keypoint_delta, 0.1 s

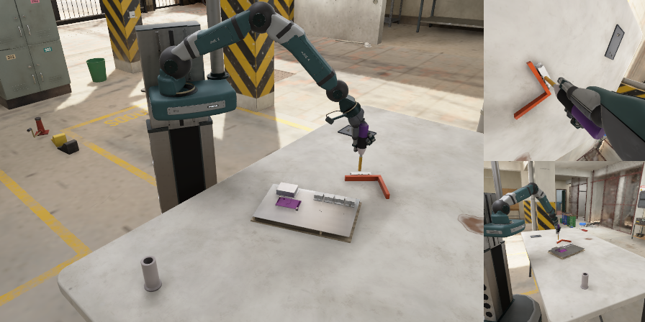R 442 659 1291, 53 52 -67, 33 61 72, 0, tips 71 93 78, 22 52 87, 5 42 73. Base. Camera 815, -2 48 88, 100 4 0

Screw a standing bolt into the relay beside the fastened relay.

R499502500499501500499501500t493503502i500498495m500501493
